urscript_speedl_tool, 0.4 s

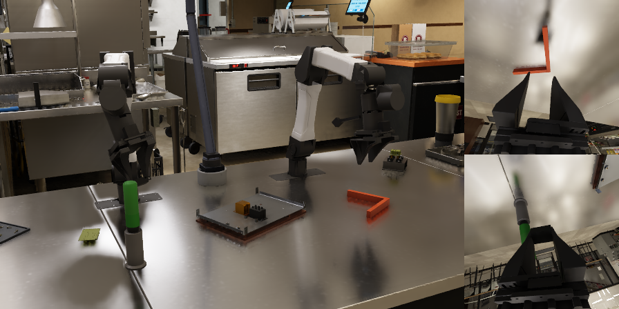R -227 371 1133, 37 87 -33, 83 -15 54, 34. L 386 418 1443, 9 98 -15, 85 1 52, 43. Camera 1307, 0 26 96, 100 2 0

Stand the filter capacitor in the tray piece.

speedl(in_tool([-0.031, 0.214, 0.042, -0.49, 0.02, 0.14]), a=5) # right
rq_move(172) # right
speedl(in_tool([0.000, 0.000, 0.000, 0.00, 0.00, 0.00]), a=5) # left
rq_move(110) # left
